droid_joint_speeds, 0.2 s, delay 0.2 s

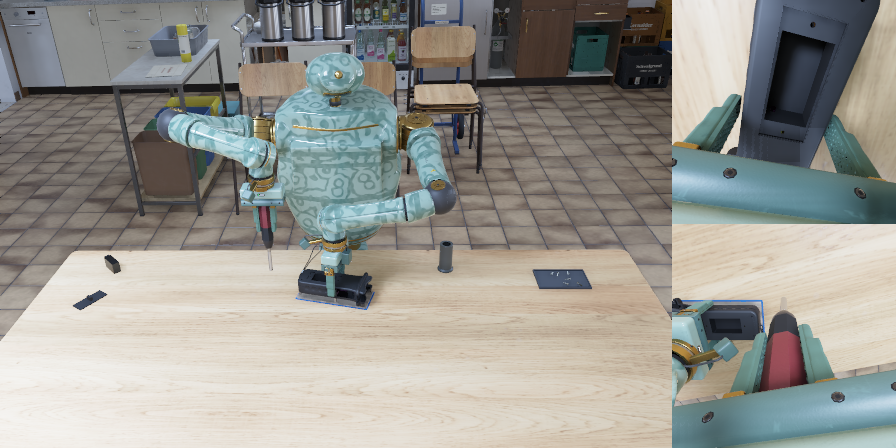R joints 132 41 -111 114 -99 98 -142, 454 -174 250, 0 0 -100, -2 -100 0, 30. L joints 89 14 -98 102 -134 98 -45, 425 4 46, 0 0 -100, -97 24 0, 82. Torso joints 253. Base. Camera 1936 128 1078, -87 -7 -48, -6 100 -4

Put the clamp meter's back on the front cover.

[0.00, 0.00, 0.00, 0.00, 0.00, 0.00, 0.00, 1.00, 0.00, 0.00, 0.00, 0.00, 0.00, 0.00, 0.00, 0.43, 0.000, 0.000, 0.000, 0.00]
